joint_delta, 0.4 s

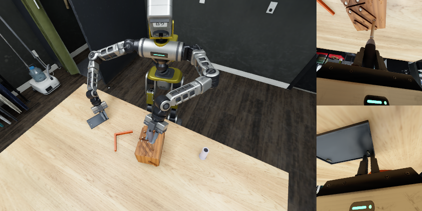R joints 30 72 -58 90 -82 42 128, 431 -361 20, 31 40 -86, -80 60 -1, 9. L joints 100 24 -100 73 -97 58 -148, 642 88 282, 52 -20 -83, 36 93 0, 29. Torso joints 425. Base. Camera 969 240 1000, -60 -18 -78, -25 97 -3

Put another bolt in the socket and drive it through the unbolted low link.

R493510502501513499486501 L497502498503498497501490 B500500500
